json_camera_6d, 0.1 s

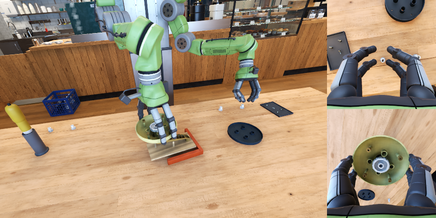R -24 51 488, 7 84 54, -56 -42 72, 121, tips 18 -70 148, 18 67 149, -18 68 148, -18 -70 148. L 397 -47 736, 5 100 8, -100 4 6, 23, tips 18 20 147, 18 -19 147, -18 -19 147, -18 19 147. Base. Camera 437, -7 -84 -53
{"right": {"position": [-0.024, 0.051, 0.488], "rotation": [-0.829, 0.348, -0.438, -0.556, -0.416, 0.720], "gripper": 0.121, "thumb": [0.018, -0.070, 0.148], "index": [0.018, 0.067, 0.149], "middle": [-0.018, 0.068, 0.148], "ring": [-0.018, -0.070, 0.148]}, "left": {"position": [0.397, -0.047, 0.736], "rotation": [-0.061, 0.085, -0.995, -0.997, 0.044, 0.064], "gripper": 0.023, "thumb": [0.018, 0.020, 0.147], "index": [0.018, -0.019, 0.147], "middle": [-0.018, -0.019, 0.147], "ring": [-0.018, 0.019, 0.147]}, "base": [0.000, 0.000, 0.000]}

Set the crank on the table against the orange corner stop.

{"right": {"position": [-0.019, 0.064, 0.494], "rotation": [-0.823, 0.355, -0.444, -0.563, -0.406, 0.720], "gripper": 0.106, "thumb": [0.018, -0.058, 0.151], "index": [0.019, 0.043, 0.153], "middle": [-0.017, 0.043, 0.152], "ring": [-0.017, -0.042, 0.153]}, "left": {"position": [0.397, -0.047, 0.736], "rotation": [-0.061, 0.084, -0.995, -0.997, 0.044, 0.065], "gripper": 0.023, "thumb": [0.018, 0.019, 0.147], "index": [0.018, -0.020, 0.147], "middle": [-0.018, -0.019, 0.146], "ring": [-0.018, 0.020, 0.146]}, "base": [0.000, 0.000, 0.000]}
